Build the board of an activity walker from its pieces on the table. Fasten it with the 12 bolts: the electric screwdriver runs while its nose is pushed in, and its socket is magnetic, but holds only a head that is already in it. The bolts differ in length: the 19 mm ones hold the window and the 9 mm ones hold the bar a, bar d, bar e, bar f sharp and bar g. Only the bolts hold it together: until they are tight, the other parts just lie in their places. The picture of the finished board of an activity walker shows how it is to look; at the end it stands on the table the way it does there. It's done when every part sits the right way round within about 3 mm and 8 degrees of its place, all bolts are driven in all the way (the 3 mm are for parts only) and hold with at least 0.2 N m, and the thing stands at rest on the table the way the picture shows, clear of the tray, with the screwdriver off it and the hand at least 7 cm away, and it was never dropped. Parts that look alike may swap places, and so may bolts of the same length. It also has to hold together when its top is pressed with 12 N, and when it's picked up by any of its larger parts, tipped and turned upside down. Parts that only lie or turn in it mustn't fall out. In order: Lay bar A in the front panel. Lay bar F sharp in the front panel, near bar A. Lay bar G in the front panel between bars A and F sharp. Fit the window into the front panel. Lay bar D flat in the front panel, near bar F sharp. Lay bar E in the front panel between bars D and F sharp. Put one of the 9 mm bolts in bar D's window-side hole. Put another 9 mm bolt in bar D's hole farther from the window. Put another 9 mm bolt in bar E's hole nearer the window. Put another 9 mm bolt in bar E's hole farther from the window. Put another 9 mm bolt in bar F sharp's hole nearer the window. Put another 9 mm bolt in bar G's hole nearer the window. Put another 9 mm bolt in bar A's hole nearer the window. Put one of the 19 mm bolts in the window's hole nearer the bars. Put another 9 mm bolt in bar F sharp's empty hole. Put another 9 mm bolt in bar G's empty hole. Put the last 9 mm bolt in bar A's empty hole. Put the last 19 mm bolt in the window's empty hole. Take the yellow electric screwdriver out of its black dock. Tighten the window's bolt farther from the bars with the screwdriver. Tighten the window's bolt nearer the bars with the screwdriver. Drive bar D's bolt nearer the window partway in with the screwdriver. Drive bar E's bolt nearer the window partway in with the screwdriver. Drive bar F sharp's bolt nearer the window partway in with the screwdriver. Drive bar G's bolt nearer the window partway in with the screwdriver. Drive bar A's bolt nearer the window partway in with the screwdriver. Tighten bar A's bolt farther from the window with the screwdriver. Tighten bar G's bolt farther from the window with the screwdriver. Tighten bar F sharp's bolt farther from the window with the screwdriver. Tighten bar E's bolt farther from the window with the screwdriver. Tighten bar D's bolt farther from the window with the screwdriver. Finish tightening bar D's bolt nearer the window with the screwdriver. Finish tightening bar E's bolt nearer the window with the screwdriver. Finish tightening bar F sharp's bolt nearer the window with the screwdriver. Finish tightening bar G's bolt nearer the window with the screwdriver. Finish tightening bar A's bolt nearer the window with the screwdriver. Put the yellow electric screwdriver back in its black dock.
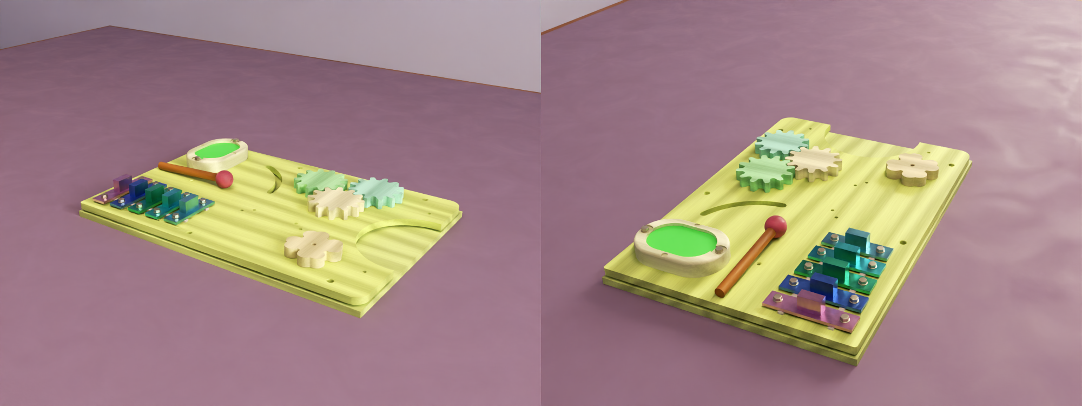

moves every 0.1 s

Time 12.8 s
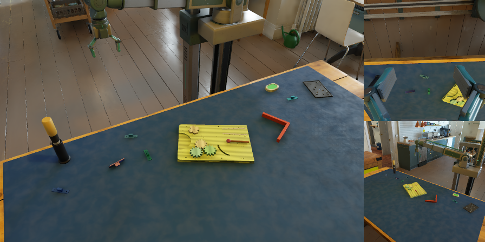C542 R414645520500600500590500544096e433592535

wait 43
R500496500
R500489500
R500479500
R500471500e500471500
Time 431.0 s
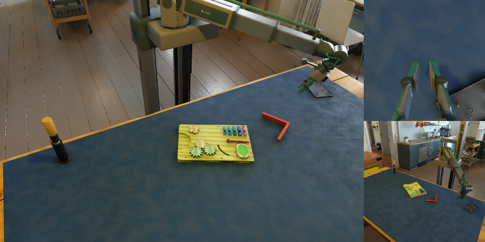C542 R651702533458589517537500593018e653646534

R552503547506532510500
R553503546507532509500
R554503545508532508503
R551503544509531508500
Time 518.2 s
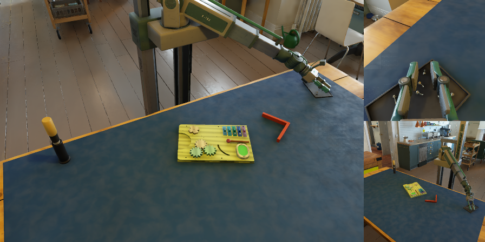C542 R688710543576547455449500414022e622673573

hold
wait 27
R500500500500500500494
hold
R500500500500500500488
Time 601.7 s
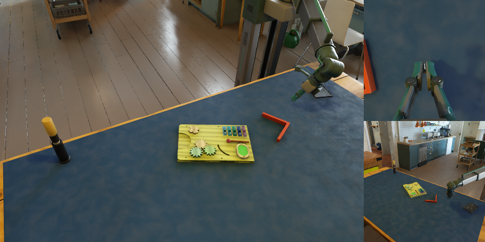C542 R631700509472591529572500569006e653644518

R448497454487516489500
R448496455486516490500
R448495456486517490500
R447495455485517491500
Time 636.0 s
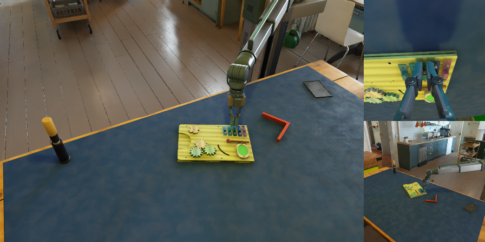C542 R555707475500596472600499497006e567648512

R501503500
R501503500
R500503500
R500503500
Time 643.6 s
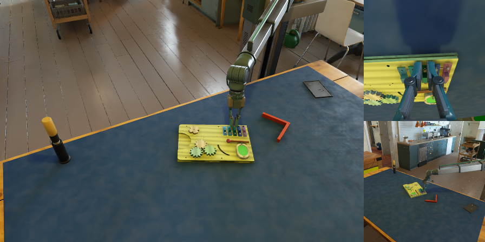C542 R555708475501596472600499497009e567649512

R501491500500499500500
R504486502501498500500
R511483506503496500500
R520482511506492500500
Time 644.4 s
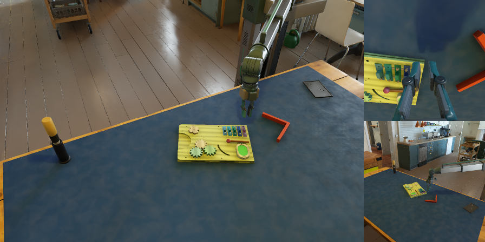C542 R572700483503599489598499520014e579640512

R560501534517476505500
R562503534517475506500
R562503534516475507500
R561502534516475508500
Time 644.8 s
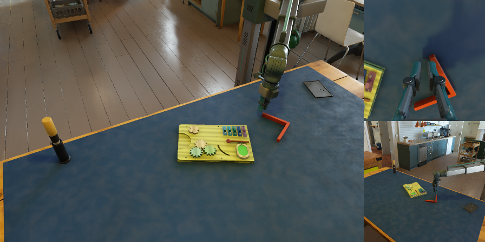C542 R593701495496600508588499548012e601640513

R559502534515475510500
R559502534515475511503
R559502534514475512500
R558502534513475513503
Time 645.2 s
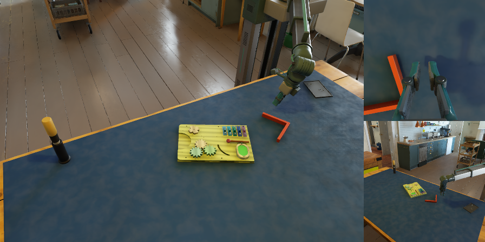C542 R613702506479595521570500571017e627643518

R558502534512475513500
R559502535511476514500
R559502534509476515500
R558501533508476516500
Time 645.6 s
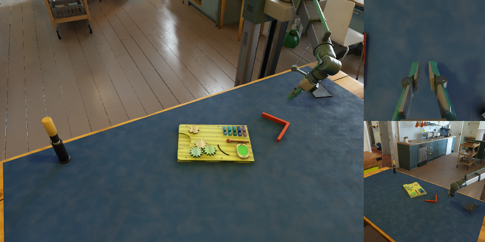C542 R633702518457587523547500588016e655647527

R558501532507475516500
R558501530506475516503
R560501529504475517500
R560501530503475517504
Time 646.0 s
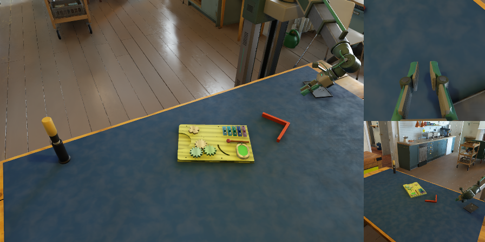C542 R653703528435575512519500598020e684652543

R561501531502475518500
R560502532501476518500
R559502531499476517500
R556503530498477516500
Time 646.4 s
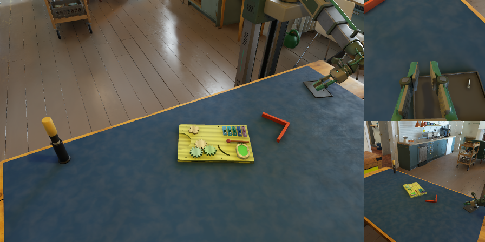C542 R674703538420559492490500599020e709660563

R550505526498480514505
R542508521498484511500
R529512514498488508495
R517514509
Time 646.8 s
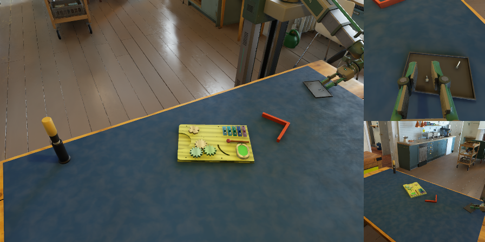C542 R688706545416548475471500596025e724667579

R508512505499496502500
R503510502
R501506501500500500500
hold
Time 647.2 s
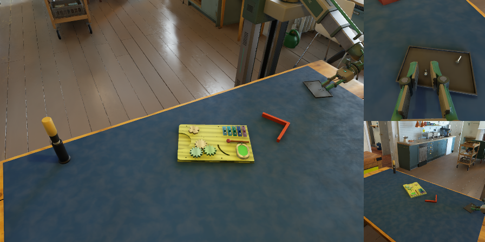C542 R689709546416547473469500595021e726671581

hold
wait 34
R500500500500500500489
R500501500500501500500
R499501501500502500500
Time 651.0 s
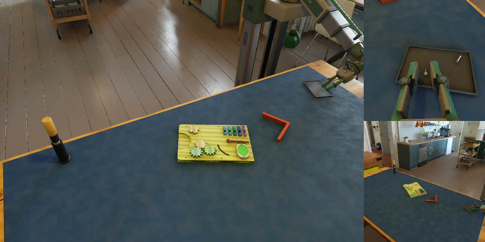C542 R689709546416547473470500595021e726672581

R498501501500503500500
hold
hold
hold
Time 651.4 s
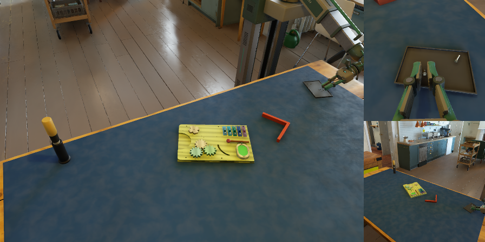C542 R688710546415547476472500596010e726672580

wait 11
R500501500
hold
R499502499501500499500
R499503499
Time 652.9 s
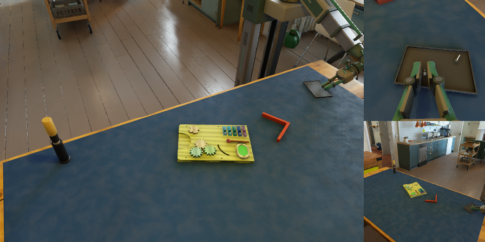C542 R688710546415547476472499596010e726672580

R498503499502500499500
R499503500501500500500
R499503500
R500502499
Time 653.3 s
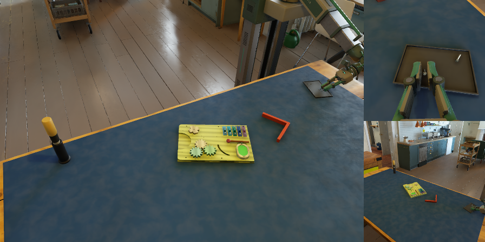C542 R688711546416548476472498596010e725672580

R501501497
R501500496
R501500495
R501499497
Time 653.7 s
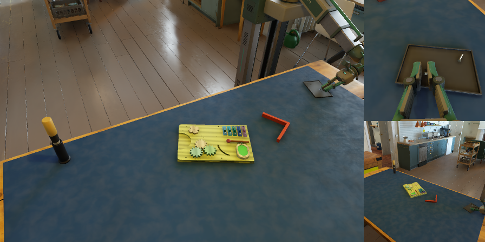C542 R688711545416548476472498596010e726673579

R501497499500501500505
R501496502499503500500
R501496503499505501512
R501497502499505501500
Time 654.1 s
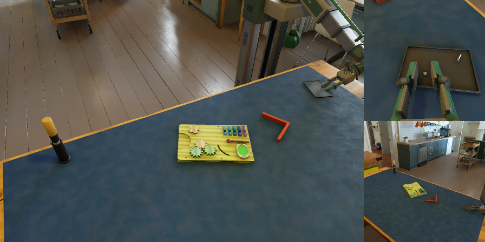C542 R689710545415547479476499597022e726672578

hold
hold
R500500501
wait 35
R500500500499500500493
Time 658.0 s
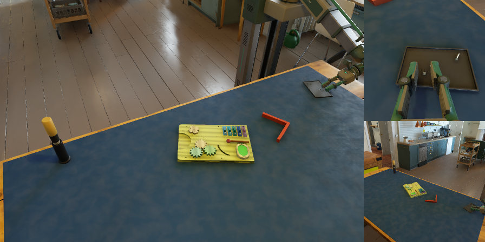C542 R689710546414547481478499597022e727672577

R500500500499499500500
R500500500500497500488
R500500499500495500500
R499500499500495500500
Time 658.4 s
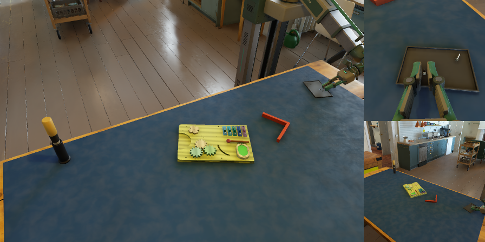C542 R689710546414547478475500597010e727672578

hold
hold
hold
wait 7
R500502500
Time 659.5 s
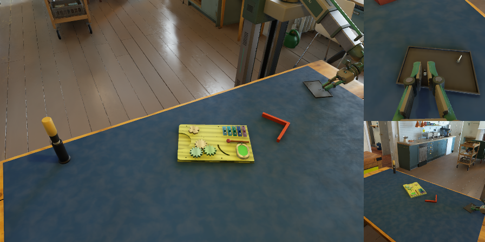C542 R688710545415547476472500596010e726672579

R500503500
R500504499501500501500
R499504499
R499505499
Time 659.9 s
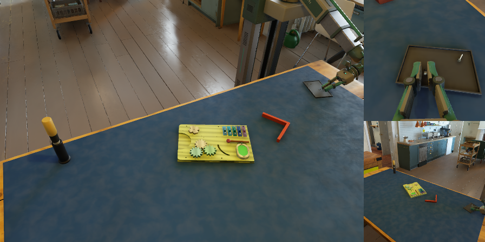C542 R688711545415546476472499596010e726673579

R499505500
R500505500
R500504500500500500497
hold
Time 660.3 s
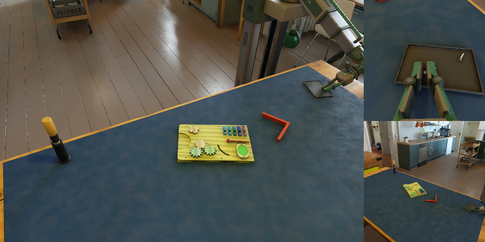C542 R688712545415546476472499596007e726675579

hold
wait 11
R500500500
R500497500
R499491500
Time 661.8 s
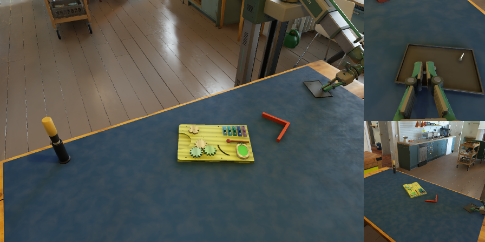C542 R688712545415546476472499596006e726675578

R495485498501502499500
R488480495501505497500
R478480489501509494500
R466482483501513491500
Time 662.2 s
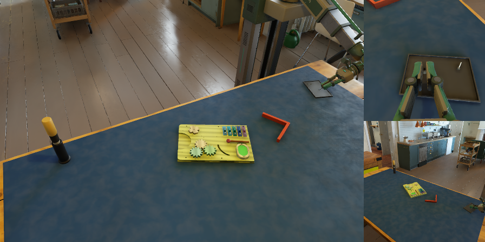C542 R684706543415550482479499598006e723668575

R454487477502518488500
R445492473502521486500
R441495470501523484500
R440497470499523484500
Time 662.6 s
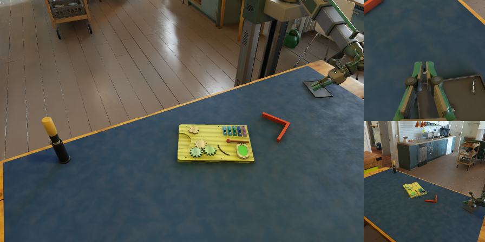C542 R665703534423564503503499600006e706659558

R440497470498524483500
R440498471497524484500
R440497470496524484500
R440497471495523485500
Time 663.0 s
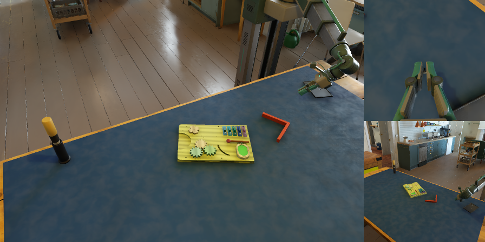C542 R645702524441578520531499595006e680652539

R439496470494523485500
R438497470492524485500
R438497468491524486500
R439497467490524486500
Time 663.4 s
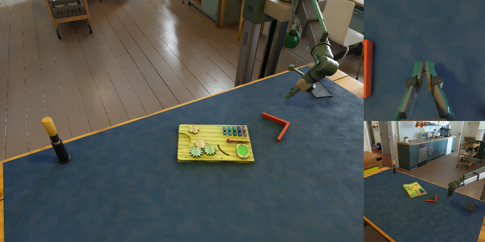C542 R624701514462589526556499583006e652646525

R439498467490523487500
R439498468489523488500
R438498469488524489500
R439497469487524490500
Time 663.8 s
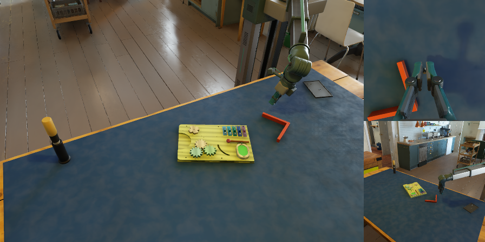C542 R603700503482596522577500564006e623642515

R440496468486524490500
R441497468485523491500
R442498467485523492500
R442498467484524493500
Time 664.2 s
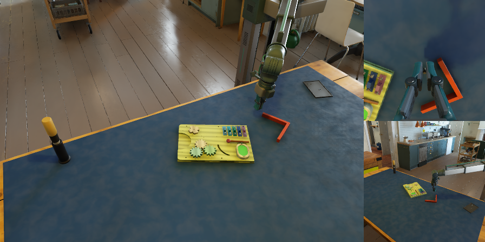C542 R583699492497600508591500540006e597639511

R442498466484524495500
R440497467484524496500
R440498467484523497500
R443500470485521498500
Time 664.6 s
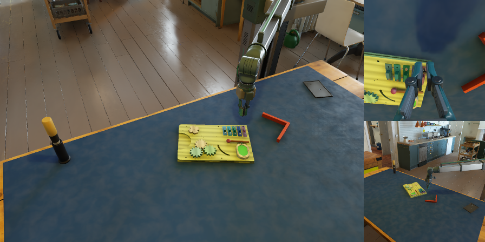C542 R562699481502599489599500513006e575638509

R452505475487517499500
R464509482490513500500
R477512489494508500500
R488512494496505500500
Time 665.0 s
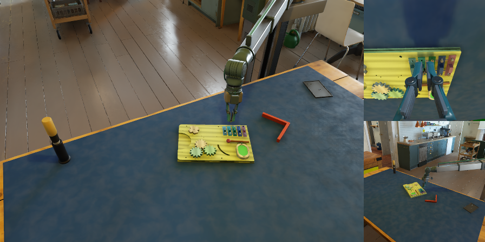C542 R550701475500598478600500498006e563642509

R495511497
R498508499
hold
R500502500
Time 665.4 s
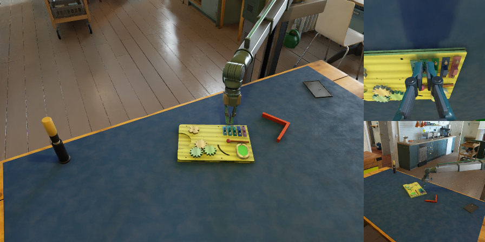C542 R549704474500597477600500497006e562645509

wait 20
R500501500
R500504501
R500506501
R500507501
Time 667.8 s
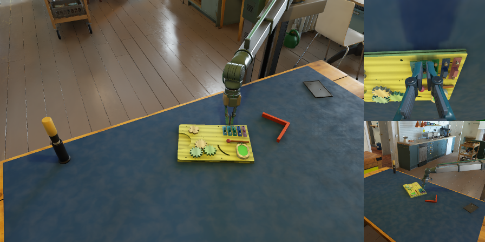C542 R549705475500597477600500497006e562646509

R500506500
hold
hold
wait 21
R500500500499500501500
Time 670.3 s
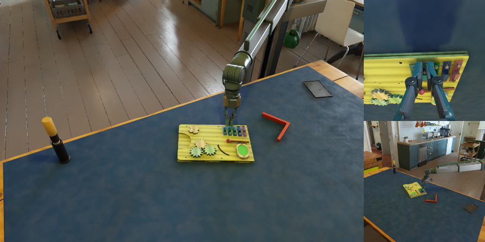C542 R549707475500597477600500497006e562647509

hold
R500501500498500502500
hold
R500502500
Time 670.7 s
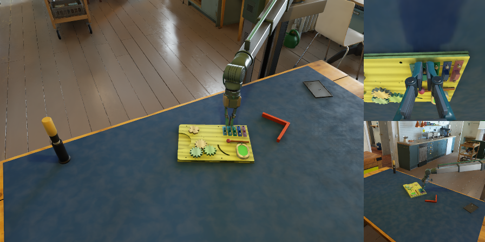C542 R549707475498597476600501497006e563647510

R500502500
R500503500
R500503500
R500503500
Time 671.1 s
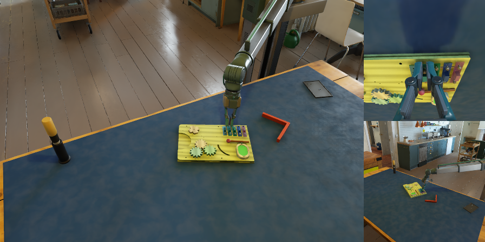C542 R549708475498597475600502497006e563648510

hold
hold
hold
hold
